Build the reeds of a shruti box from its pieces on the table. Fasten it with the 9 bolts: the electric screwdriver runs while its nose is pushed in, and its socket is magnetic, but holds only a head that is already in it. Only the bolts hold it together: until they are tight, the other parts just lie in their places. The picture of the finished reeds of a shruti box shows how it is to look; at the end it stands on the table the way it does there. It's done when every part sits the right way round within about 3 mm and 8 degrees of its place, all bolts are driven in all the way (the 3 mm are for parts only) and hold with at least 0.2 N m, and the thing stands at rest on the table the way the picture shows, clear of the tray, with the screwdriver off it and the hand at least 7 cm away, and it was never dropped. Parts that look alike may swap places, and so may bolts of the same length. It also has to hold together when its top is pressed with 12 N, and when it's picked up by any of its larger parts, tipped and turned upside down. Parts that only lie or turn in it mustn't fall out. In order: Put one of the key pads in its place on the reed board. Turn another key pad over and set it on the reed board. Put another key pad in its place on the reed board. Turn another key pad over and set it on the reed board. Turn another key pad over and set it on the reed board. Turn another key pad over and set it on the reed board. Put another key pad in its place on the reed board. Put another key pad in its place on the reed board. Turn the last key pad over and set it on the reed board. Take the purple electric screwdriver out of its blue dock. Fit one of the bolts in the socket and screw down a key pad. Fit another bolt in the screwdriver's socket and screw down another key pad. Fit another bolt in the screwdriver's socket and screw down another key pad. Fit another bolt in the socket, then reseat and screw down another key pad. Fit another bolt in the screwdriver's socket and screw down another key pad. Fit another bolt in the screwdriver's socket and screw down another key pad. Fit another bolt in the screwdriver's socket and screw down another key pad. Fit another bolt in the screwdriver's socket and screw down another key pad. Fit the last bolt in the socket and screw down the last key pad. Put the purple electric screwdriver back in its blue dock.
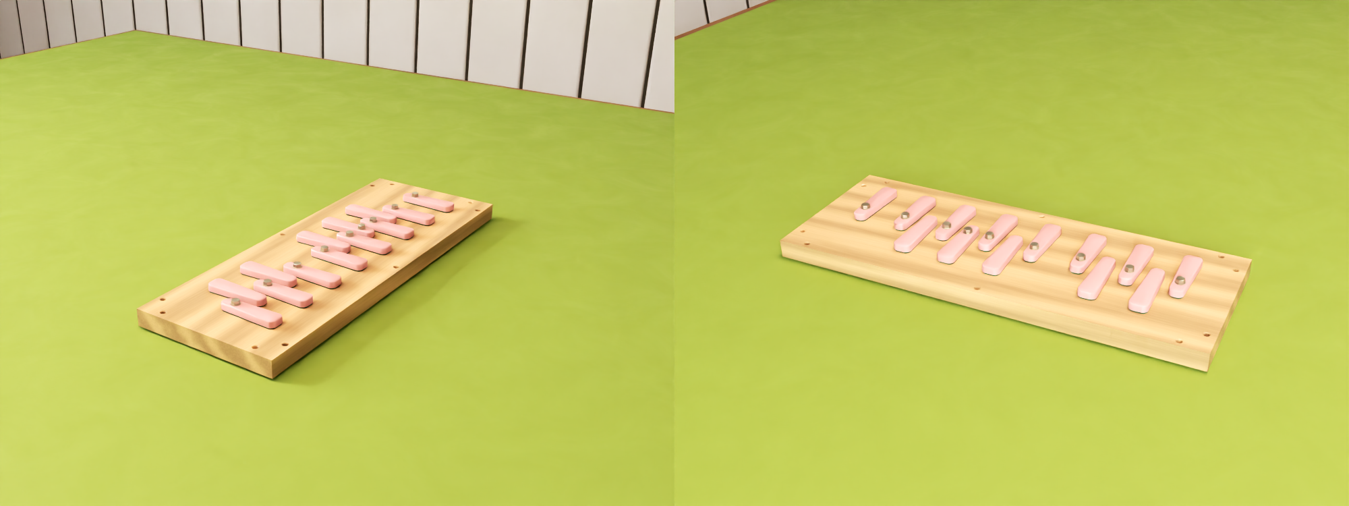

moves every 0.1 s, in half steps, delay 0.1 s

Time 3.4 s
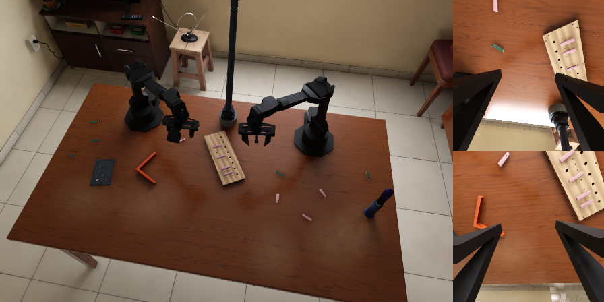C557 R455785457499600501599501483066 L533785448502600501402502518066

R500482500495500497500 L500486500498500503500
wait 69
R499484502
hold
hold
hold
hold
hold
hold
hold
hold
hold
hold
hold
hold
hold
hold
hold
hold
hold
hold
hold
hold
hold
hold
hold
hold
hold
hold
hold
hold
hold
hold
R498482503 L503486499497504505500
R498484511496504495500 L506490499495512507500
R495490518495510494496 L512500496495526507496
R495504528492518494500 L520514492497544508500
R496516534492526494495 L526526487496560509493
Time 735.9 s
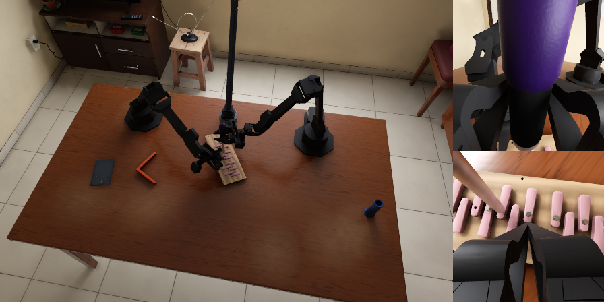C557 R497842463551582527553495415000 L487802471402496479479505598029

L503526509
hold
hold
hold
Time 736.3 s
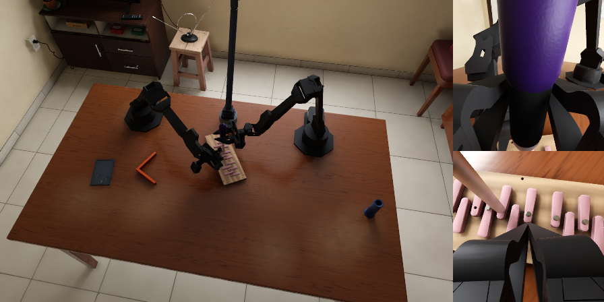C557 R497842463551582527553495415000 L487802471402497479479505598029

hold
L503526509
hold
hold
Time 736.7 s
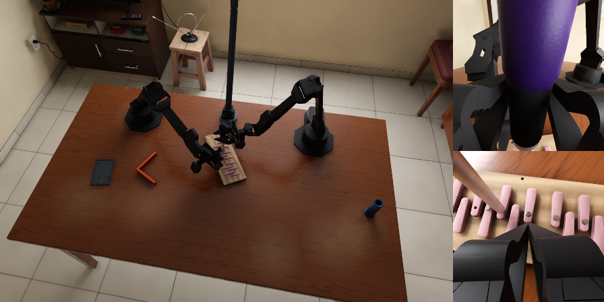C557 R497842463551582526553495415000 L487802471402497479479505598029

hold
hold
hold
hold
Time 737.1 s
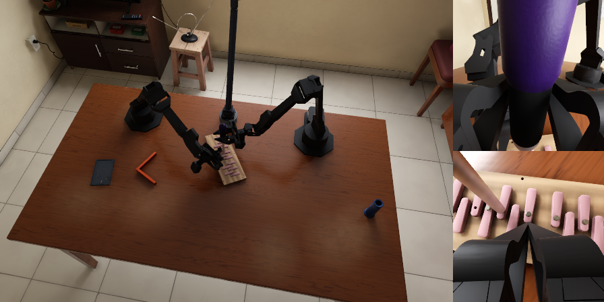C557 R497842463551582526553495415000 L487802471402497479479505598029

L503526509
hold
hold
hold
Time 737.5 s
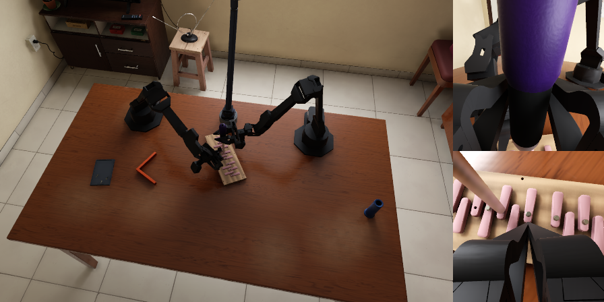C557 R497842463551582526553495415000 L487802471402497479479505598029

hold
hold
hold
hold
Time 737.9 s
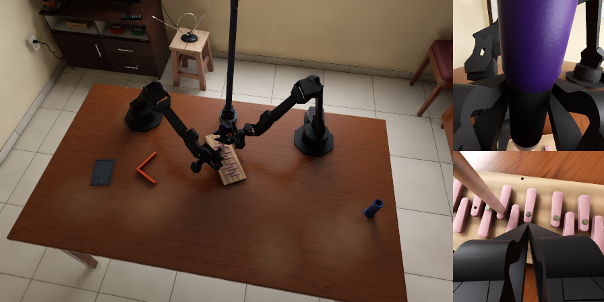C557 R497842463551582526553495415000 L487802471402497479479505598029

hold
L505526511
hold
hold
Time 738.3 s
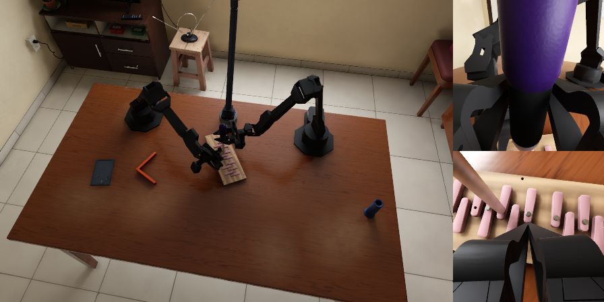C557 R497842463551582526553495415000 L487802471402497479479505598029

L503526509
hold
hold
L503526509
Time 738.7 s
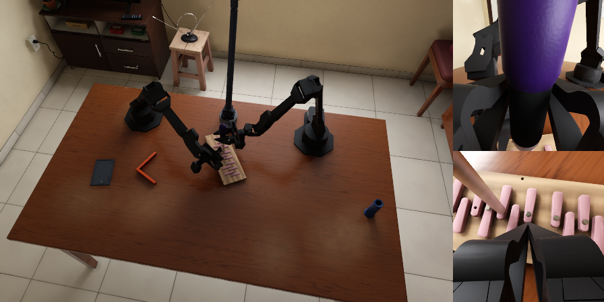C557 R497842463551582526553495415000 L487803471402497479479505598029

hold
L505526511
hold
hold
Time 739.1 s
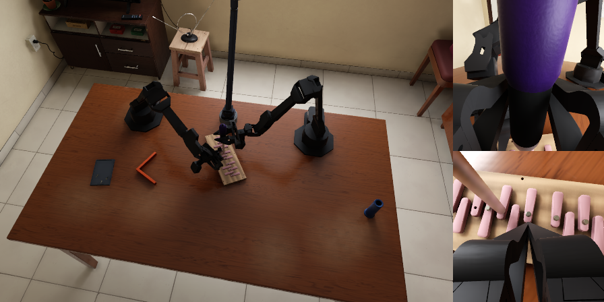C557 R497842463551582526553495415000 L487803471402496479479505598029

hold
L503526509
hold
hold
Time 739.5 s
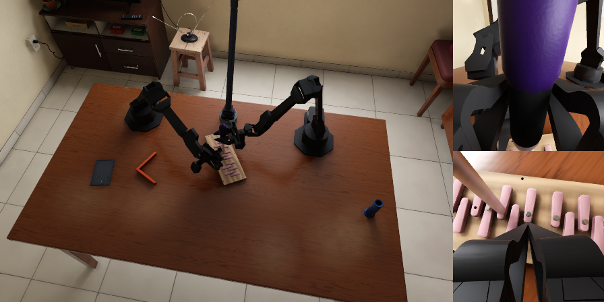C557 R497842463551582526553495415000 L487803471402496479479505598029

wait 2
L502522511
L500488507500502500500
L497444505498500511500
L496422502498500513500
L496416502
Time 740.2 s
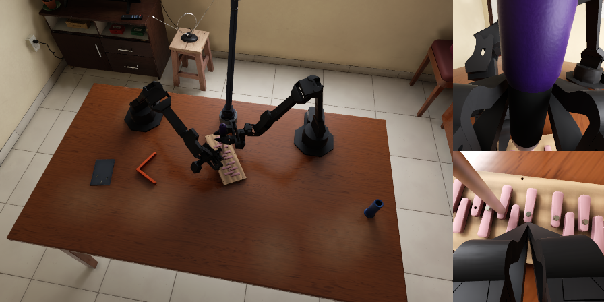C557 R497842463551582526553495415000 L487802471402496479479505598029

L497398501497502515500
L499384502
L499390502499504516500
L501398498
